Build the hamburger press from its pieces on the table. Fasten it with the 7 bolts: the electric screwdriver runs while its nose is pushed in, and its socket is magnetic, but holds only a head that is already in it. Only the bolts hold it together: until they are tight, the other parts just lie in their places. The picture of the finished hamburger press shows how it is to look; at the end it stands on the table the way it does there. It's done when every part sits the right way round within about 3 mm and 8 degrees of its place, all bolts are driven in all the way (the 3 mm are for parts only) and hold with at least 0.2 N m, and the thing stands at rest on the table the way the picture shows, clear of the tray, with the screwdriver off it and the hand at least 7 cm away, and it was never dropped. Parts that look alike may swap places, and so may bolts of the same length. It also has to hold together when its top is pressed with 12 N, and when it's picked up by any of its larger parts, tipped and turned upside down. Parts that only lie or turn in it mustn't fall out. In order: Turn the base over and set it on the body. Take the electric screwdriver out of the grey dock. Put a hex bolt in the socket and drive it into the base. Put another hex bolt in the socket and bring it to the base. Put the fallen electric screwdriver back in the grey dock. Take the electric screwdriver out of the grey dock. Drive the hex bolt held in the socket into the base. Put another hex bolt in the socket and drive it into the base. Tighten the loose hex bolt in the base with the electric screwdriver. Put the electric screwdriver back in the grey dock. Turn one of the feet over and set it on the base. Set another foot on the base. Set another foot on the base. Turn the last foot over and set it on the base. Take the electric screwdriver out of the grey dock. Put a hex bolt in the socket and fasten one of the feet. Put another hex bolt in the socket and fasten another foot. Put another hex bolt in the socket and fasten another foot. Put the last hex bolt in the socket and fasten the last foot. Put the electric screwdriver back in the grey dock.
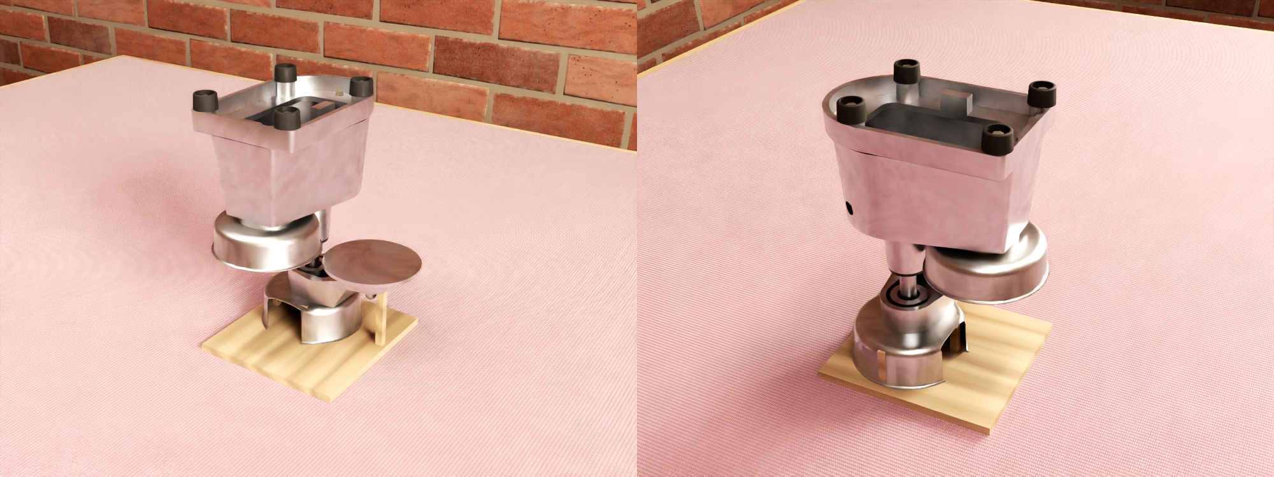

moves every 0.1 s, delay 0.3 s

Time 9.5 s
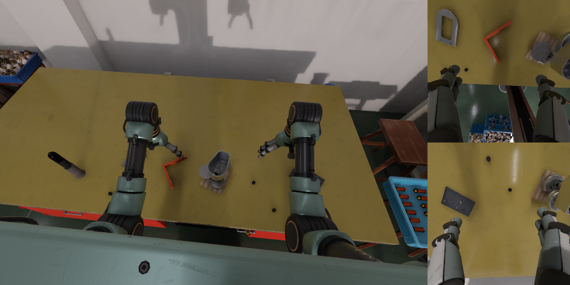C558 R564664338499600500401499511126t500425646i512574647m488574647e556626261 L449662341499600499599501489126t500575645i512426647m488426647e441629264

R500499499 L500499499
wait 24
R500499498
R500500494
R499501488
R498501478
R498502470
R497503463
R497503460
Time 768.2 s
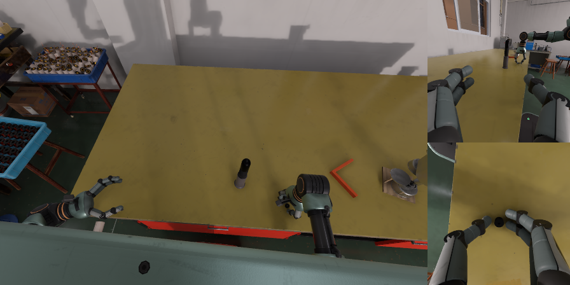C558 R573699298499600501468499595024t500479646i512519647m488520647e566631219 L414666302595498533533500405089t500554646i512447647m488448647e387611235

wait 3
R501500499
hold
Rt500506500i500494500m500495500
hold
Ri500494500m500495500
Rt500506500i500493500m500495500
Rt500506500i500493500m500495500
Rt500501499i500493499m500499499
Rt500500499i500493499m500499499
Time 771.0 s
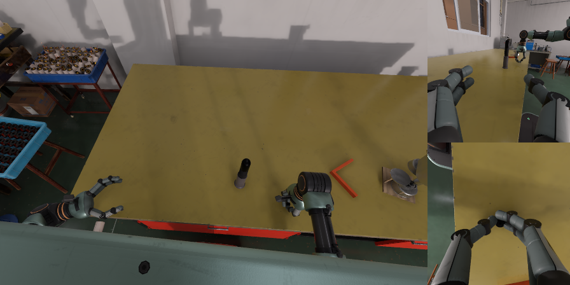C558 R573695298499600501492499600003t500489645i512502644m488516647e566631220 L414666302595498533533500405089t500554646i512447647m488448647e387611235

R502501499507527508500
R502502497514519514500m500488496
R503503496520512519500
R503503495524507523500
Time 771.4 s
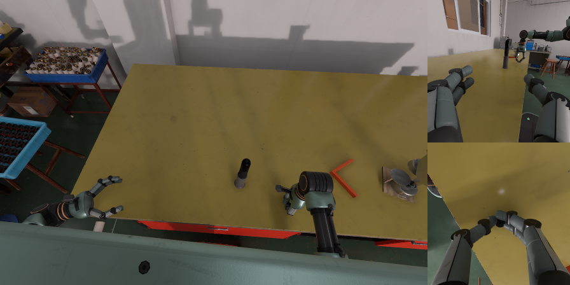C558 R573695299497600504540498592003t500489645i512502644m488516647e570630217 L414666302595498533533500405089t500554646i512447647m488448647e387611235

R504501495524504523500
R504500495522503520500
R503500497520503518500
R503502497517503516500
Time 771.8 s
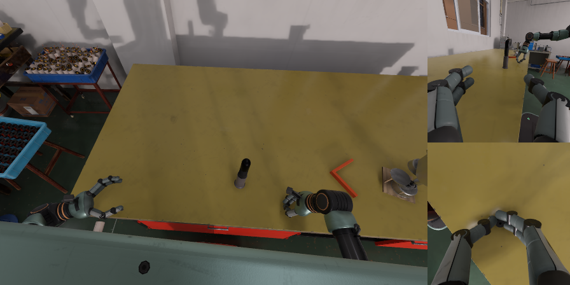C558 R572696299473591533556487582003t500489645i512502644m488515647e588621202 L414665302595498533533500405089t500554646i512447647m488448647e387612235

R504502497515503515500
R502502497514502514500
R502502498515502514500
R502503499516502515500
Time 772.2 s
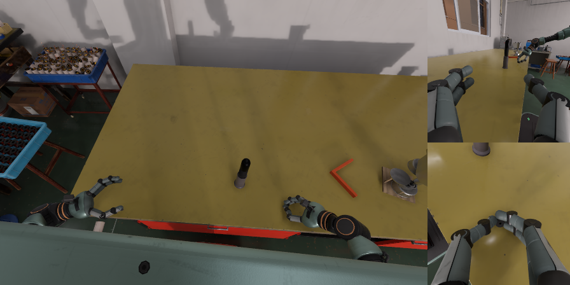C558 R573696299455570556563481575003t500489645i512502644m488515647e594615197 L414666302595498533533500405089t500554646i512447647m488448647e387612235

R502504499516502516500
R501503499513502513500
R501502500508501508500
R500501500504500504500
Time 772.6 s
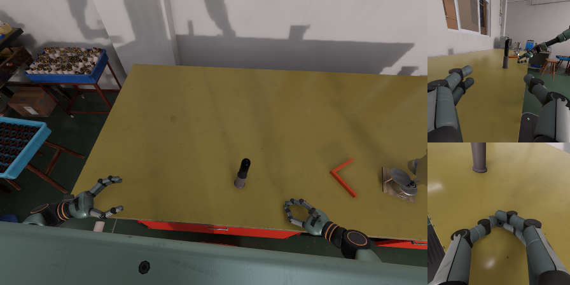C558 R574697298445547570570480569003t500489645i512502644m488515647e592618200 L414665302595498533533500405089t500554646i512447647m488448647e387612235

hold
R500499500
hold
hold
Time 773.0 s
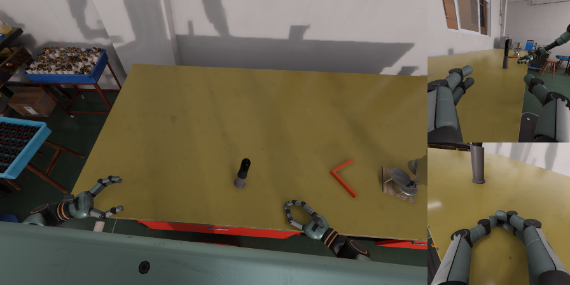C558 R574698298442533574573480566003t500489645i512502644m488515647e590620203 L414666302595498533533500405089t500554646i512447647m488448647e387611235

hold
R501500498
hold
R501499498
R501499499
hold
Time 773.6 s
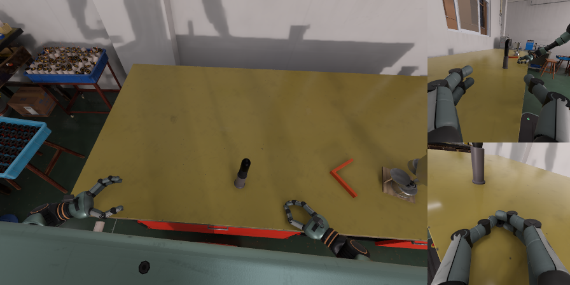C558 R574698298442533574573480566003t500489645i512502644m488515647e590620203 L414666302595498533533500405089t500554646i512447647m488448647e387612235

R500500500
R500500500
Rm500488495
hold
Rt500506498
hold
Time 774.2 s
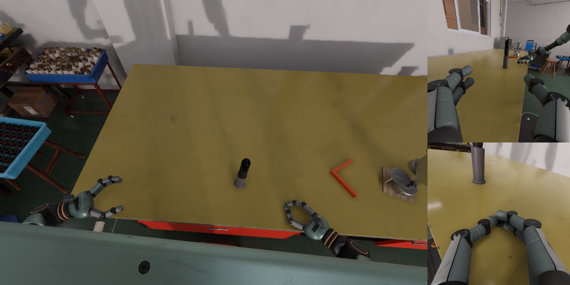C558 R574698298442533574573480566003t500489645i512502644m488515647e590620203 L414666302595498533533500405089t500554646i512447647m488448647e387612235

Rt500505498m500492497
Rt500502499m500498499
Rt500500499i500501500m500501500
Rt500498500i500503500m500502500
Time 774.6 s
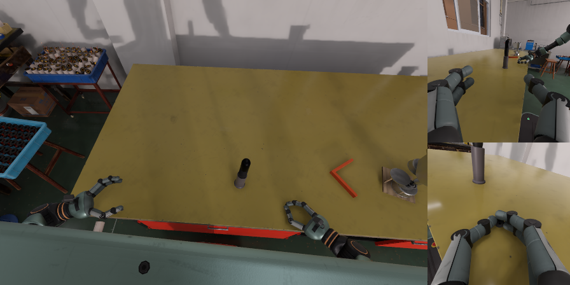C558 R574698298442533574573480566003t500488646i512502644m488514647e590620203 L414666302595498533533500405089t500554646i512447647m488448647e387612235

hold
Rt500499500
Rt500496500i500506501m500504500
Rt500493500i500512502m500506500
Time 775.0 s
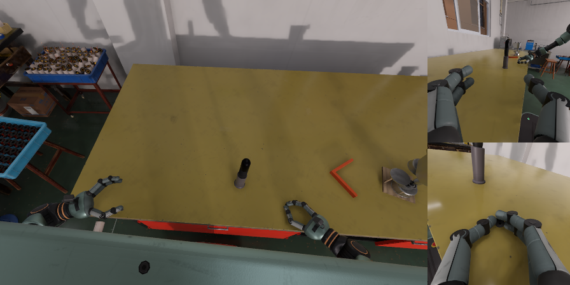C558 R574698298442533574573480566007t500487646i512504644m488517647e590620203 L414666302595498533533500405089t500554646i512447647m488448647e387612235

Ri500513502m500505500
Rm500500499
hold
Ri500503501m500498500
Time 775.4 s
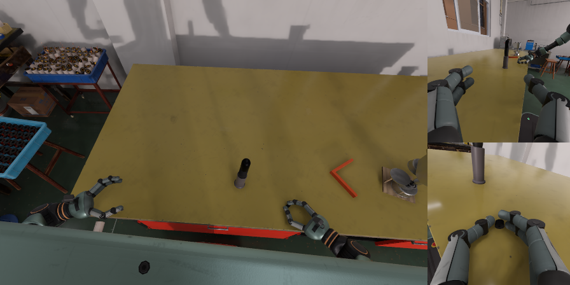C558 R574698298442533574573480566017t500482646i512512645m488521647e590620203 L414666302595498533533500405089t500554646i512447647m488448647e387612235

Rm500499500
Ri500501500
hold
R500499500498500498500
R499499500495500495500
R498497501491499490500
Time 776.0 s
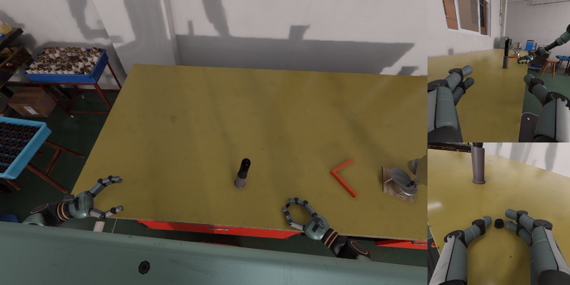C558 R574698298442533574573480566024t500479646i512519647m488520647e590620203 L414666302595498533533500405089t500554646i512447647m488448647e387612235

R498496501487498486500
R499495502485498485500
R499496502486499485500
R498497502486499486500
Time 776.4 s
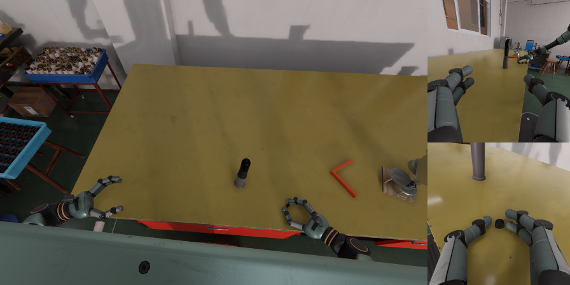C558 R574698298445546570570479568024t500479646i512519646m488520647e592617199 L414665302595498533533500405089t500554646i512447647m488448647e387612235

R498499502485498486500
R498499503484497484500
R499499503483497483500
R499499502481497482500
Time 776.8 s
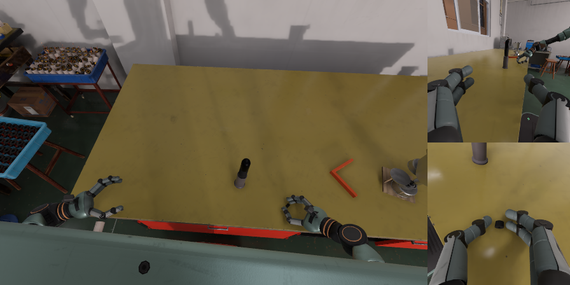C558 R573697298455569557564480574024t500479646i512519646m488520647e593616197 L414665302595498533533500405089t500554646i512447647m488448647e387612235

R499500503478497480500
R499501503480497481500
R499501502483498484500
R499501500489498490500
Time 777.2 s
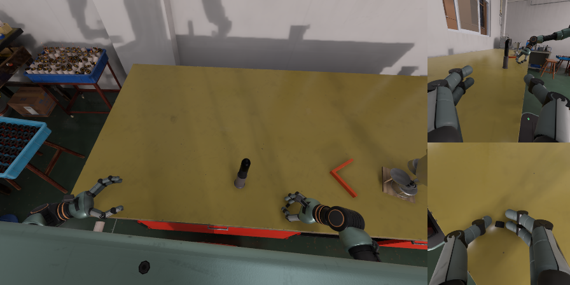C558 R573697299472589535556486581024t500479646i512519646m488520647e585623204 L414665302594498533533500405089t500554646i512447647m488448647e387612235

R500500499495499496500
hold
hold
hold
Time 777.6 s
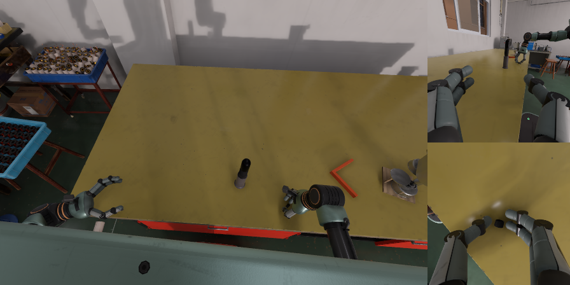C558 R573698299489598515552492585023t500479646i512519646m488520647e575629212 L414666302594498533533500405089t500554646i512447647m488448647e387611235

Rt500504500i500497500m500497500
Rt500506500i500496500m500495500
Ri500496500
Rt500506500i500496500m500495500
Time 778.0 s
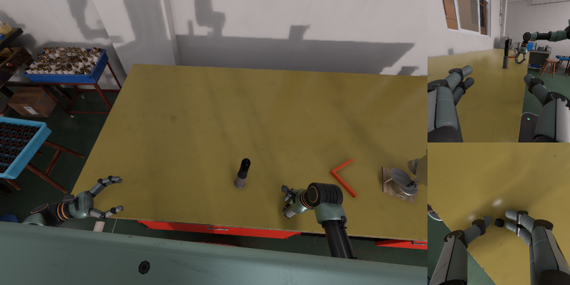C558 R573698299489598515552493585023t500479646i512519646m488520647e574629213 L414666302595498533533500405089t500554646i512447647m488448647e387612235

Rt500505500i500496500m500495500
Rt500506500i500496500m500495500
Rt500500499i500496500m500500499
Ri500495500m500500499
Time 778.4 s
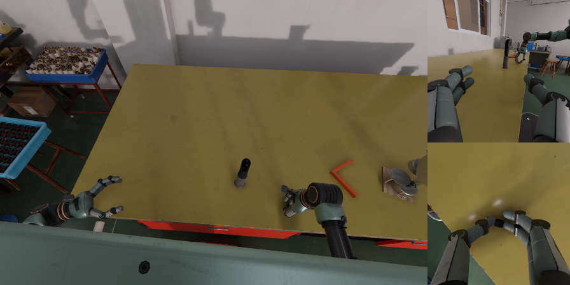C558 R573698299489598515552493585012t500486646i512515646m488515647e574629213 L414666302595498533533500405089t500554646i512447647m488448647e387611235

Rt500499499
Ri500495500
Ri500495500
Ri500500499
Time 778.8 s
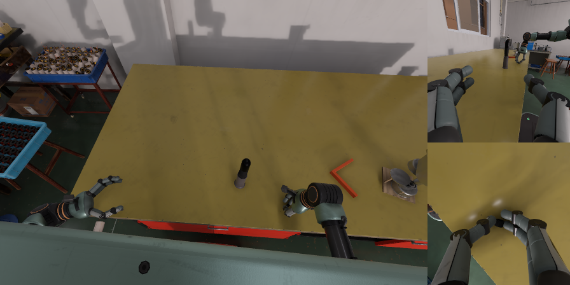C558 R573698299489598515552493585010t500486645i512510646m488515647e574629213 L414666302595498533533500405089t500554646i512447647m488448647e387611235

Rt500504499i500499499m500497499
Rt500507497i500498498m500494498
Rt500509496i500496498m500493497
R500498499501500501500t500507497
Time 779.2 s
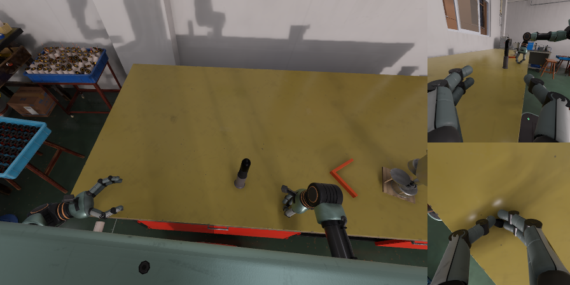C558 R573698299489598515552493585008t500486645i512506646m488515647e574629213 L414666302595498533533500405089t500554646i512447647m488448647e387611235

R500497499504501503500i500497499m500492497
R501497498509501508500
R502497497513502513500t500504499
R502497496518503517500
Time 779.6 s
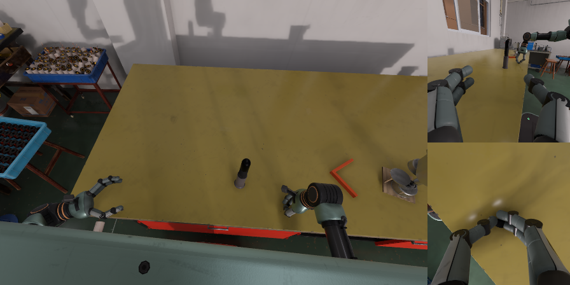C558 R573698299488598516552492585003t500490644i512503644m488515646e576628211 L414666302595498533533500405089t500554646i512447647m488448647e387611235

R503498496521503520500
R503500496520503520500t500505498
R504500497518503517500
R503501497516503515500
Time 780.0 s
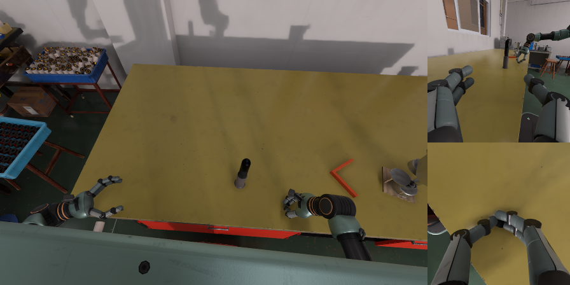C558 R572697299471589536557485581002t500489645i512502644m488515646e589620201 L414666302595498533533500405089t500554646i512447647m488448647e387611235

R503502497515503514500
R502502497514502515500
R502502498514502515500m500492497
R502502499515502515500
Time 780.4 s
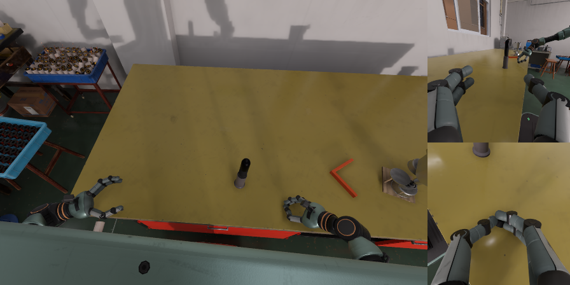C558 R573696298454568557564480574002t500490644i512502644m488515646e594615197 L414665302595498533533500405089t500554646i512447647m488448647e387612235

R502503499515502515500
R501501500512501511500m500492498
R501501500508501506500
R500500500503501502500
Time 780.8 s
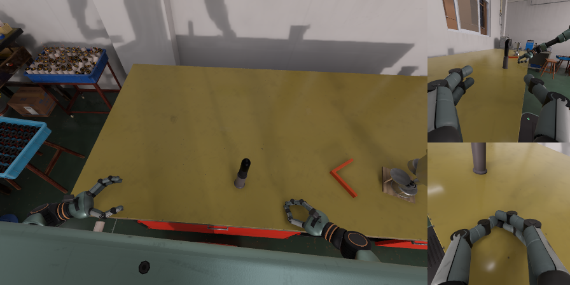C558 R574697298444542571571480568002t500490644i512502644m488514646e592618200 L414665302595498533533500405089t500554646i512447647m488448647e387611235

Rt500505498i500499500
Rm500492497
hold
hold
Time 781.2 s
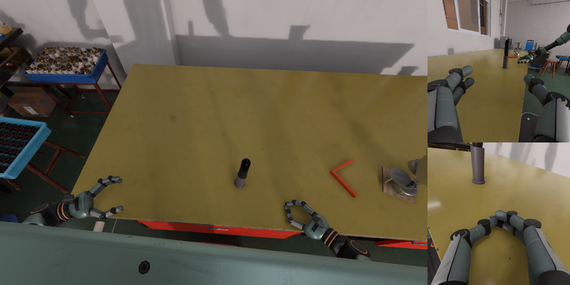C558 R574697298443534575573479565001t500490644i512502644m488514647e590620202 L414666302595498533533500405089t500554646i512447647m488448647e387611235

hold
Rt500504499m500494498
Rt500501500m500498500
Rt500499500i500501500m500501500
Rt500498500i500503500m500502500
Rt500497499i500504500m500503499
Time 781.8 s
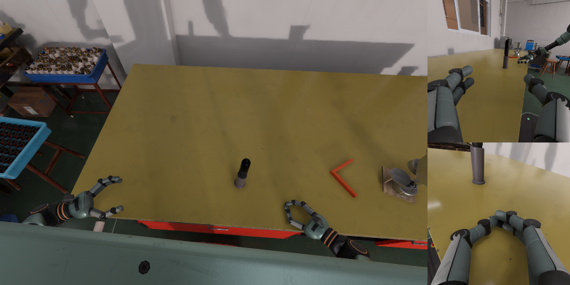C558 R574697298443534575573479565001t500489645i512501644m488514647e590620202 L414666302595498533533500405089t500554646i512447647m488448647e387612235

Rt500496499i500505500m500504499
Rt500497500i500505501m500503500
Ri500509502m500500501
Rt500495501i500512502m500502500
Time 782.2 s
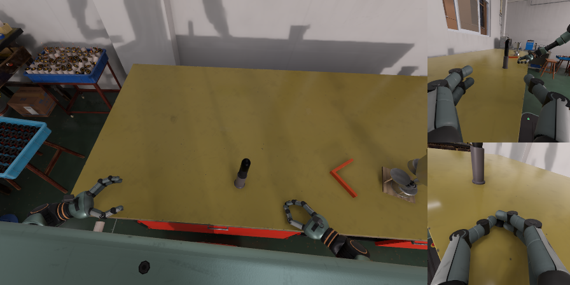C558 R574697298443534575573479565007t500487645i512504644m488516646e590620202 L414666302595498533533500405089t500554646i512447647m488448647e387612235

Rt500495501i500511502
hold
Ri500504501m500501500
hold
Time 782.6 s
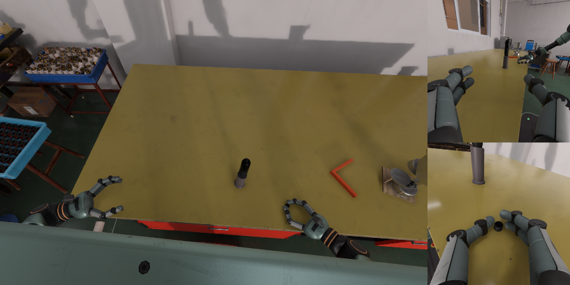C558 R574697298443534575573479565017t500483645i512514646m488519647e590620202 L414666302595498533533500405089t500554646i512447647m488448647e387612235

Rt500499500
Ri500501500
R500496500
R500493500499499499500
R501491499495499496500
R502490499491498492500
